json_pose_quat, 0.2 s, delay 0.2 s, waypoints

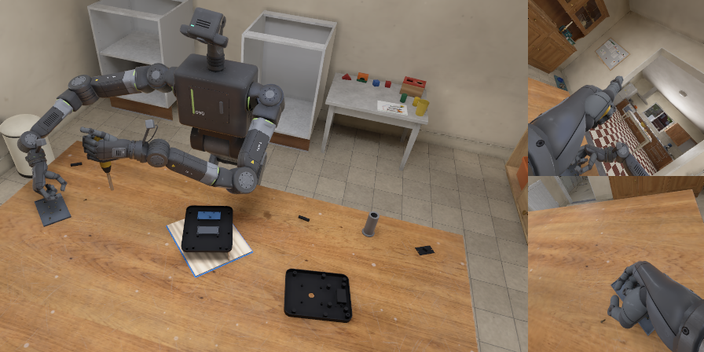R 465 -433 74, -19 70 -69, 96 0 -26, 3, tips 17 33 107, 18 60 108, 6 43 74, -10 40 66, -21 39 60. L 470 -251 393, -27 -96 10, -96 25 -15, 0, tips 66 -95 79, 22 -46 80, 5 -41 78, -11 -42 76, -29 -48 75. Base. Camera 1317 509 1126, -75 -17 -65, -28 96 7
{"right": {"position": [0.465, -0.433, 0.074], "rotation": [0.353, -0.684, -0.613, -0.179], "gripper": 0.003, "thumb": [0.017, 0.033, 0.107], "index": [0.018, 0.060, 0.108], "middle": [0.006, 0.043, 0.074], "ring": [-0.010, 0.040, 0.066], "little": [-0.021, 0.039, 0.060]}, "left": {"position": [0.470, -0.251, 0.393], "rotation": [0.555, 0.364, -0.563, 0.493], "gripper": 0.000, "thumb": [0.066, -0.095, 0.079], "index": [0.022, -0.046, 0.080], "middle": [0.005, -0.041, 0.078], "ring": [-0.011, -0.042, 0.076], "little": [-0.029, -0.048, 0.075]}, "base": [0.000, 0.000, 0.000]}

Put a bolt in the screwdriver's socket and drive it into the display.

{"right": {"position": [0.470, -0.483, 0.064], "rotation": [0.161, -0.655, -0.730, -0.109], "thumb": [0.018, 0.034, 0.107], "middle": [0.006, 0.044, 0.074], "ring": [-0.010, 0.041, 0.065]}, "left": {"position": [0.471, -0.251, 0.394], "rotation": [0.557, 0.364, -0.563, 0.491], "thumb": [0.064, -0.096, 0.080], "index": [0.022, -0.046, 0.077], "middle": [0.005, -0.041, 0.073], "ring": [-0.012, -0.043, 0.074], "little": [-0.029, -0.047, 0.074]}}
